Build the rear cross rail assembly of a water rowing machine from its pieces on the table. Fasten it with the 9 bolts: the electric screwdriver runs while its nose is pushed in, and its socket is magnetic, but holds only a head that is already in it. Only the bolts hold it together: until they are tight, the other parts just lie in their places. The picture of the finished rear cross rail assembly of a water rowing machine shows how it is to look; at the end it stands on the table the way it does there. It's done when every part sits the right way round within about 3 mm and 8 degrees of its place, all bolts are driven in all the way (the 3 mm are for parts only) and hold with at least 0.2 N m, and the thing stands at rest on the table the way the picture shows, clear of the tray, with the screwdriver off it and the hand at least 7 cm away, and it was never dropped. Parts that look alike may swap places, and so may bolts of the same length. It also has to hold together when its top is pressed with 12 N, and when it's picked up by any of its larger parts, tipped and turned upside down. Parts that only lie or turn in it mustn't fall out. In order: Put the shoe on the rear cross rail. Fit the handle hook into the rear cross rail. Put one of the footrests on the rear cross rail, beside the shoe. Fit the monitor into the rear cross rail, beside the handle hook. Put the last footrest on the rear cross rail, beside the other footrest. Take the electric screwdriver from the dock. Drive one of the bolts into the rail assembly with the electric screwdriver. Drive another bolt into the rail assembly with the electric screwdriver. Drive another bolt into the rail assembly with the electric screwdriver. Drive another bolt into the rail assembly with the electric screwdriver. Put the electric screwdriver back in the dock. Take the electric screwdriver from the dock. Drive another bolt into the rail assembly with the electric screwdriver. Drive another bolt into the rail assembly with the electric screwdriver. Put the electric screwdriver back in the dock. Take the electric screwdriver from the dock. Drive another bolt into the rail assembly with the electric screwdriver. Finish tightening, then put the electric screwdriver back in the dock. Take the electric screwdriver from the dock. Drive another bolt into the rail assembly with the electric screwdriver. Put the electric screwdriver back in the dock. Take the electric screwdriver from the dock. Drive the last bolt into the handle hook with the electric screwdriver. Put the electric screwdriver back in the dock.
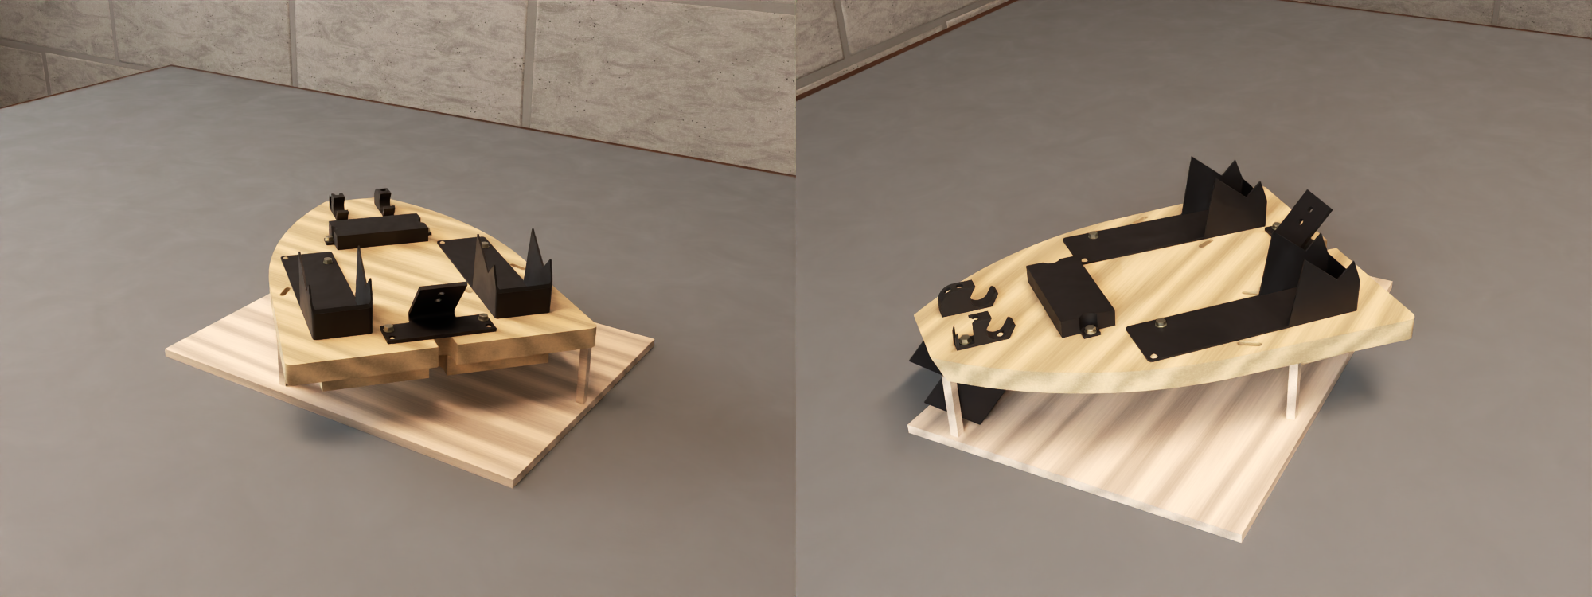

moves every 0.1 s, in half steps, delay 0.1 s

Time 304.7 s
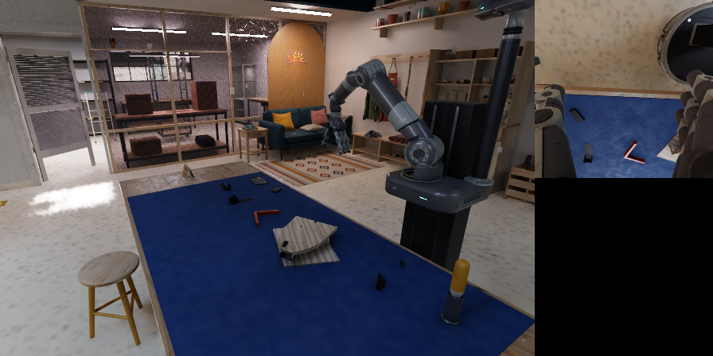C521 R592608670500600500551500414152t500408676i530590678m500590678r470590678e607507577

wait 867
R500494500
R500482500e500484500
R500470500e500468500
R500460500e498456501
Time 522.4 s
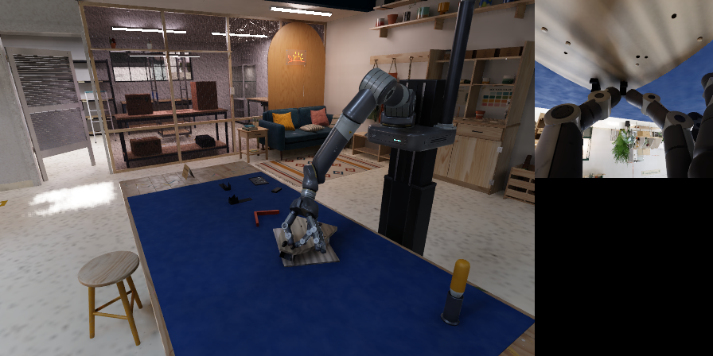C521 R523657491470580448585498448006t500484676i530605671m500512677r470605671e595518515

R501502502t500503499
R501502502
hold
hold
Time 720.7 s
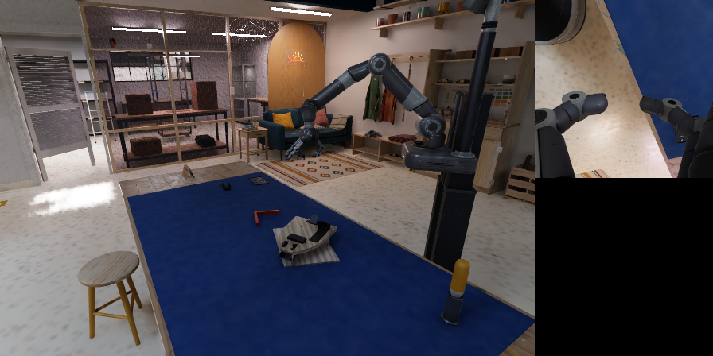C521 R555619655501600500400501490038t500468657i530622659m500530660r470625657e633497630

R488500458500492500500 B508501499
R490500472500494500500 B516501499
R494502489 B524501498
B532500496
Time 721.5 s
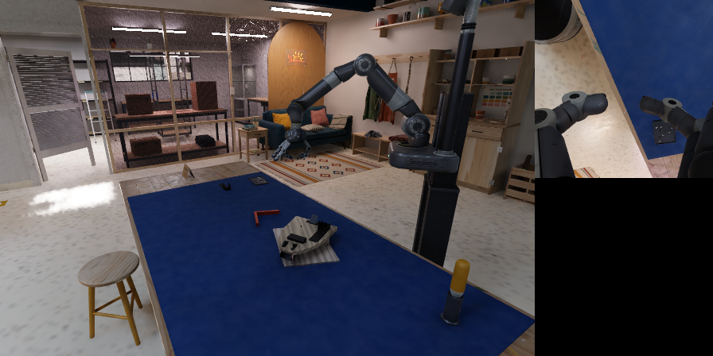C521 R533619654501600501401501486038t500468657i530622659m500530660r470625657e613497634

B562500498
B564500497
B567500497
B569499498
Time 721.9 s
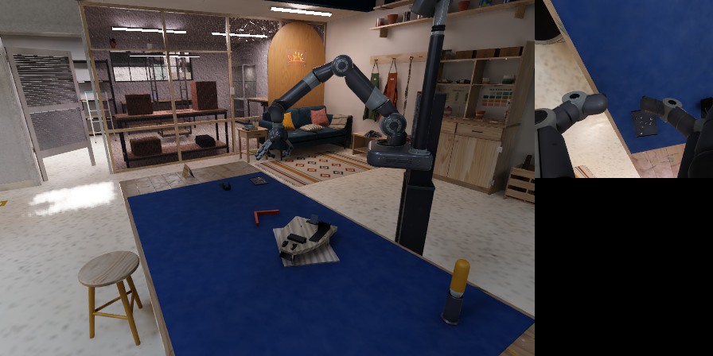C521 R504619663501600501401501486038t500468657i530622659m500530660r470625657e580497645

B569499498
R500500500 B569500500
R501498494 B567500501
B565500499
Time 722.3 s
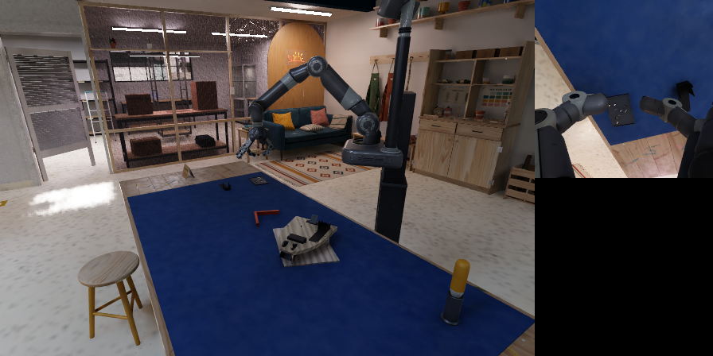C521 R478619673501600500401501486038t500468657i530622659m500530660r470625657e558497652

R501500502 B561499499
B557500500
R502498499 B552500502
R499498493500498500500 B546500500
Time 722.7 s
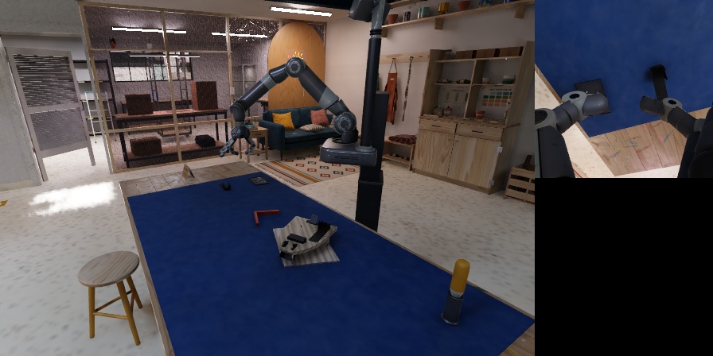C521 R450619682501600500401502486038t500468657i530622659m500530660r470625657e527497663

B539500499
B532500500
R503498500 B524500500
B516500500
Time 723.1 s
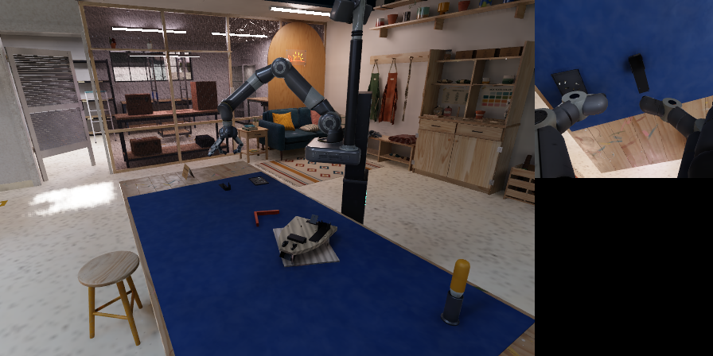C521 R434619687502600500401502485038t500468657i530622659m500530660r470625657e513497668

B508500501
R503498497 B502500504
R500498487 B500500512
R496500473500496500500 B499500523
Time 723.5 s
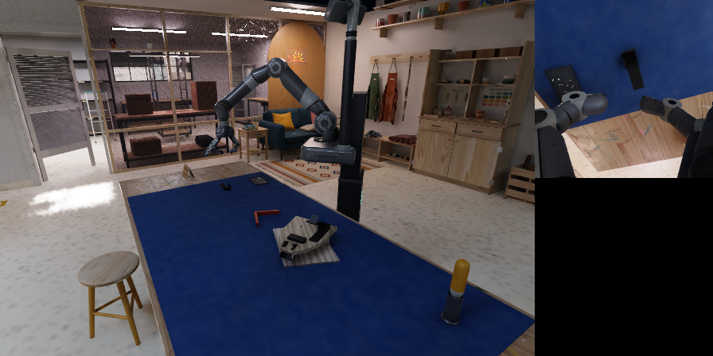C521 R431619687502600500401502485038t500468657i530622659m500530660r470625657e511497667

R490500459500492500500 B499500533
R492500452500492500500 B499500542
R495498453501492502500 B499500551
R496500454501492502500 B499500558
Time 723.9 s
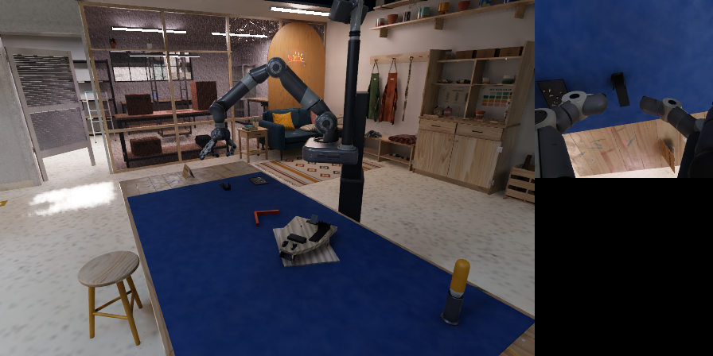C521 R427619660501600500405501469038t500468657i530622659m500530660r470625657e509497653

R500500459500492500500 B499500564
R502500465500492500500 B499500570
R503500469500494500500 B498500574
R505498475500496500500 B498500576
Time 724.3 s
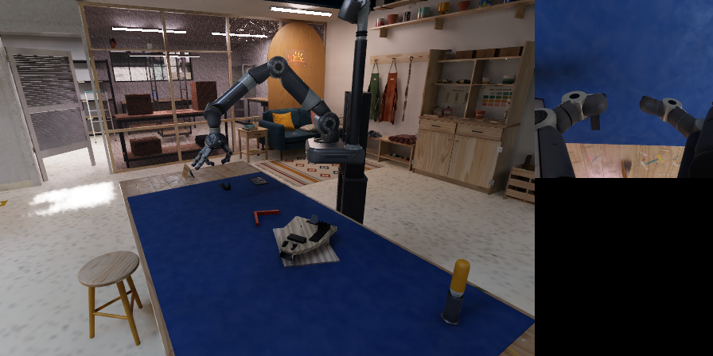C521 R428619623501600501414501448038t500468657i530622659m500530660r470625657e510497638

R506498482 B499500578
R502500490500498500500 B499500577
B498500575
R499500506 B498500572
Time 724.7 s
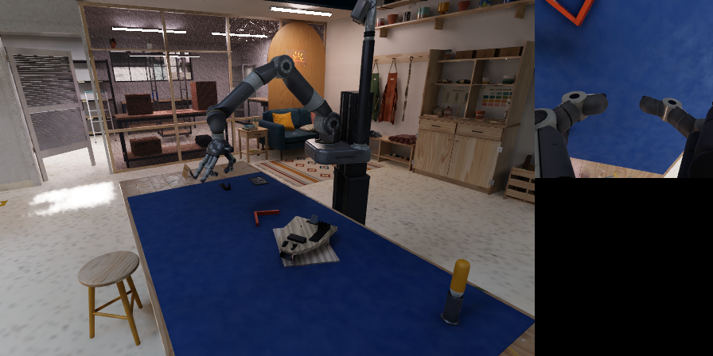C521 R443619577501600501433502426038t500468657i530622659m500530660r470625657e517497613

R496498511500502500500 B499500567
R491500518500504500500 B499500561
R485500523500506500500 B499500554
R482498528500506500500 B499500546
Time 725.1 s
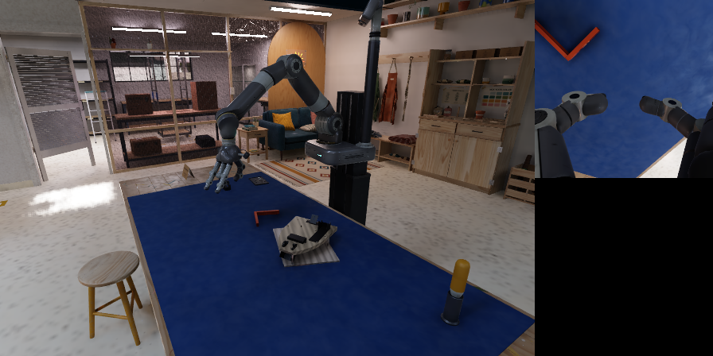C521 R458619553501600502446502416038t500468657i530622659m500530660r470625657e523497603

R479498531498506501500 B499500537
R474500534500508500500 B499500527
R469500538499508498500 B500500517
R468502540499508498500
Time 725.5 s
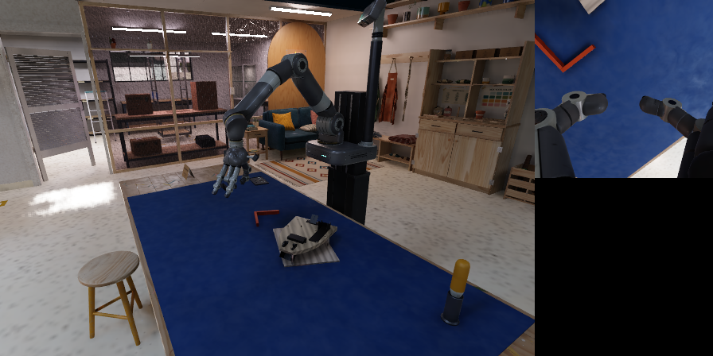C521 R465619545500600502452502412038t500468657i530622659m500530660r470625657e527497598

R468502540500508500500
R476500530500506500500
R487498519500504500500
R495500507
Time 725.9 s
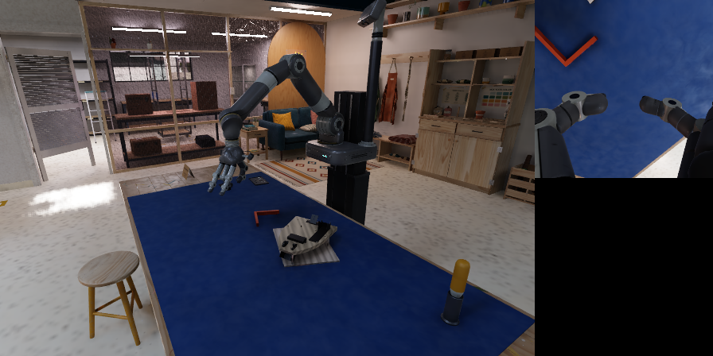C521 R459619552501600501448502415038t500468657i530622659m500530660r470625657e525497601

hold
R500500500
hold
hold
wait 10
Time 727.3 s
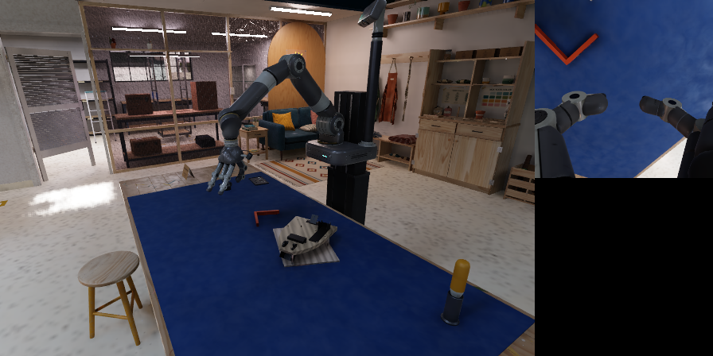C521 R459619552501600501448502415038t500468657i530622659m500530660r470625657e525497601

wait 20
Rt500500501
Rt500494507m500506506
Rt500479517m500524517
Rt500457520m500545519
Rt500448512m500550511
Rt500462504m500532503
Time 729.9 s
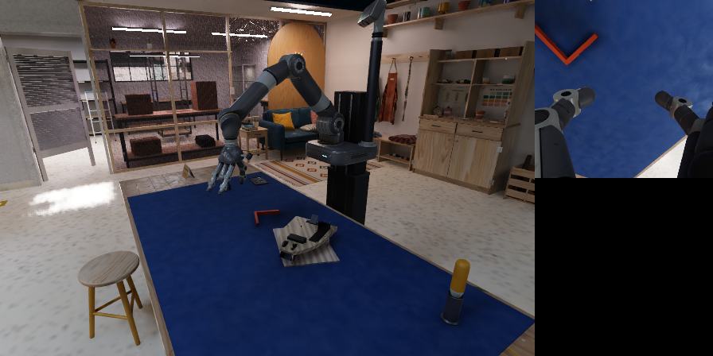C521 R459619552501600501448502415117t500431679i530622659m500572680r470625657e525497601

Rm500519498
Rt500490498
hold
Rt500496499
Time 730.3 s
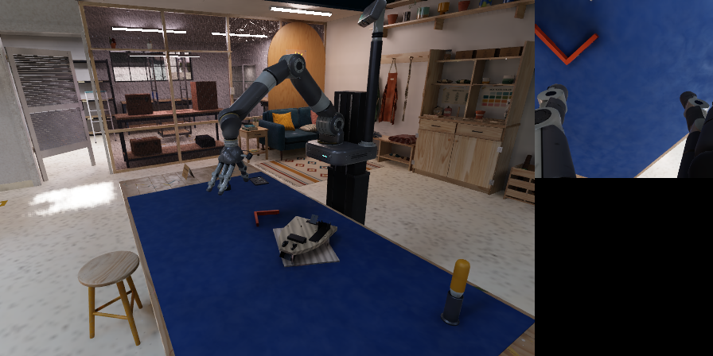C521 R459619552501600501448502415152t500409677i530622659m500591678r470625657e525497601

hold
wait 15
R498500501
R494502505500506500500
R489504512500512500500
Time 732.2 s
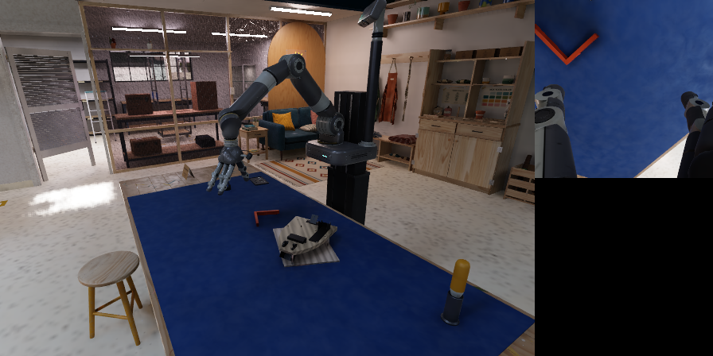C521 R458620553501600502446502416152t500407676i530622659m500591678r470625657e525497601

R483506520500520500500
R475508529500526500500
R470510535500530500500
R468510540499534498500
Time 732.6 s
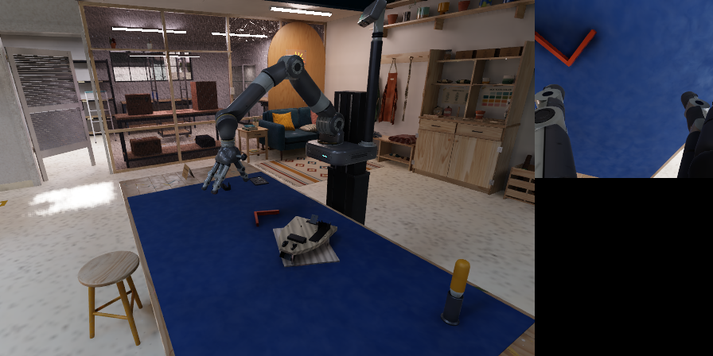C521 R454621557501600502433502425152t500407676i530622659m500591678r470625657e524498601

R471510540499536498500
R471508540500536500500t500505500i500502498m500495500
R471508540500536500500t500512500m500488500
R472510541502536499500m500488500
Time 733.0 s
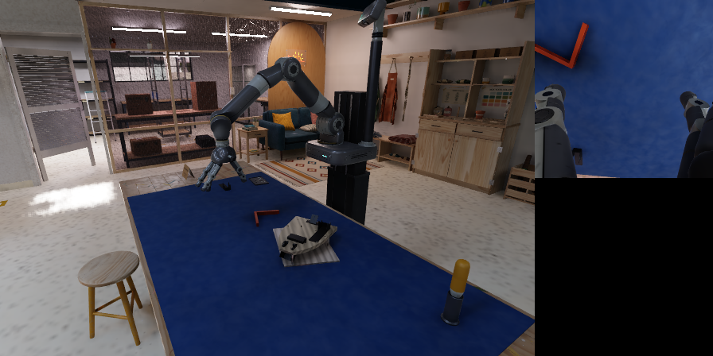C521 R447623567502600500413502450149t500412677i530622660m500585678r470625657e520501603

R472510541502534499500t500510499i500503497m500489500
R471510540500534500500t500508499m500489500
R472508541500536500500t500507500m500489500
R474508544500536500500t500506500m500489500
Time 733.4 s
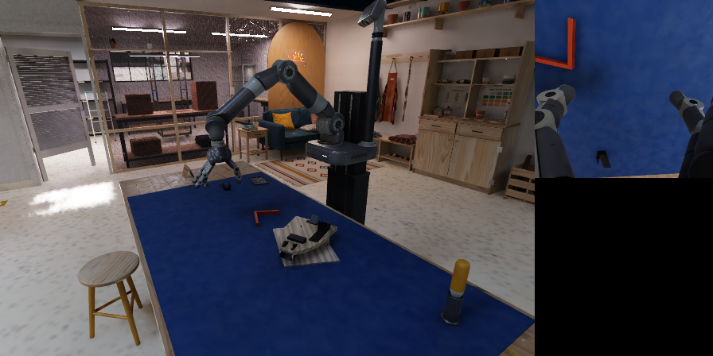C521 R440626577503600500403503476124t500424676i530621660m500570678r470625657e516503604

R476510543500534500500t500507500m500489500
R476512546502534499500t500507500m500489500
R476512546502536499500t500508500m500489500
R477512545500536500500t500508500m500488500
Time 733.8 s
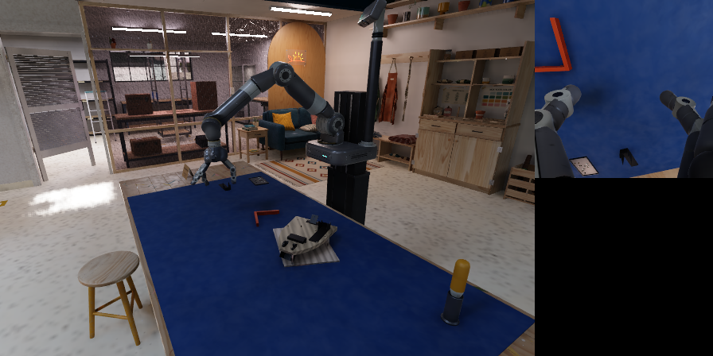C521 R436628586504600500400504500106t500430676i530621660m500559678r470625657e514505606

R480512545500534500500t500509500m500488500
R481512547500534500500t500509499m500488500
R480512545500536500500t500509499m500488500
R480512545502536499500t500509500m500495500
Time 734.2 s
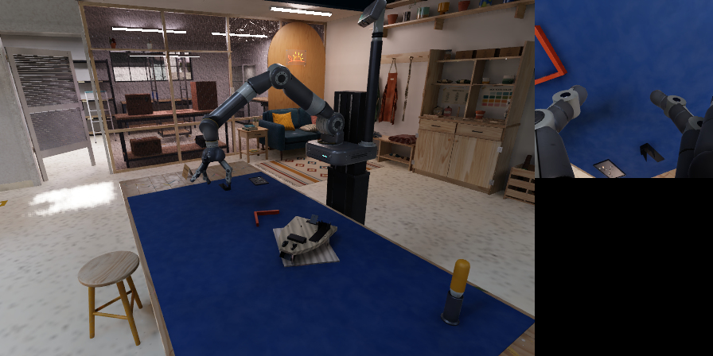C521 R431631597505600499405505531080t500440676i530621660m500543678r470625657e509508608

R481510547502534499500t500510500m500495500
R484510550502534499500t500510500
R485510548499536498500t500511500
R485512548500536500500t500512500
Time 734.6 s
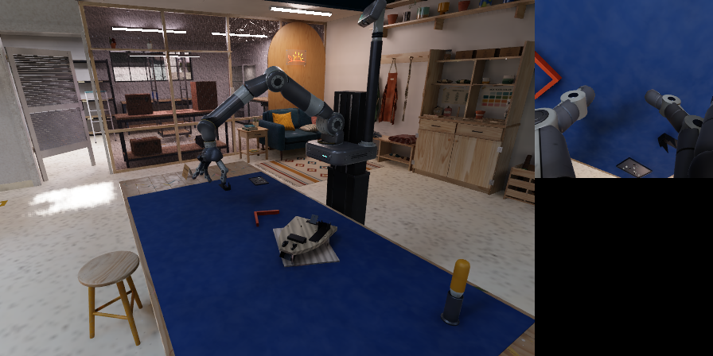C521 R427633608506600498417506556065t500451676i530621660m500539678r470625657e506511611

R485512548502536499500t500506499i500502498m500488497r500498502
R485512548502534499500t500514497i500499501m500474493r500493506
R488512551502534499500t500520495i500495504m500467489r500493506
R489512556502536499500t500501500i500505496m500510502r500502498
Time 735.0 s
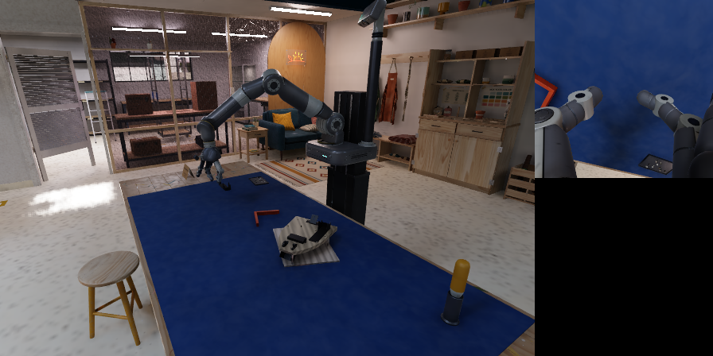C521 R424636617506600497433506574038t500462675i530619662m500522674r470621660e503514613

R488512551500536500500t500495502
R488512551502534499500
R491512552502534499500
R492512550502536499500
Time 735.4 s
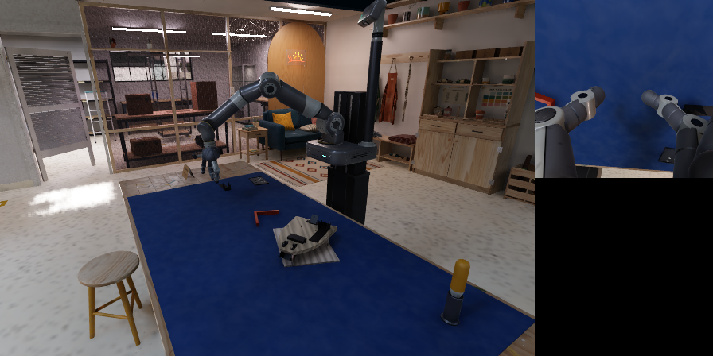C521 R422639630506600496459506591053t500461676i530624658m500537678r470624657e499518617

R494512552500536497500
R496512552500534497500t500499500
R496512552502536499500
R496510552502536499500
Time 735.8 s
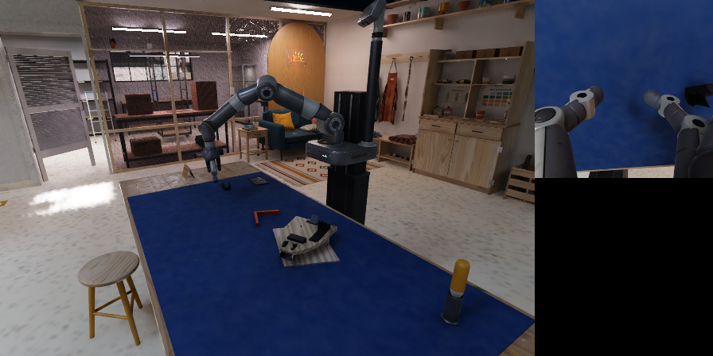C521 R420642642507600495487506599054t500460676i530624657m500538678r470625657e496522621

R498510551502534499500
R501512551502534499500
R500512550502536499500
R500512550500536497500
